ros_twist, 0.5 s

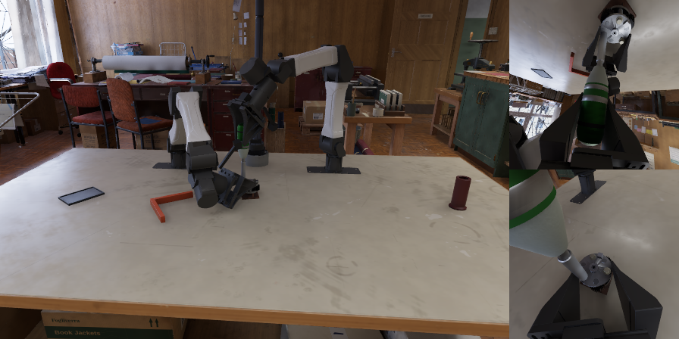R 323 -2 52, -57 62 -54, 73 68 0, 56. L 316 -19 182, 47 -52 -71, 73 68 -1, 36. Camera 1361 104 476, -94 -8 -35, -8 100 0

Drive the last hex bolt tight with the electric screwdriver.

right_twist: {linear: {x: 0.000, y: 0.000, z: 0.000}, angular: {x: 0.00, y: 0.00, z: 0.00}}
right_gripper: {position: 0.046}
left_twist: {linear: {x: 0.002, y: -0.003, z: 0.029}, angular: {x: -0.01, y: -0.01, z: -0.01}}
left_gripper: {position: 0.026}
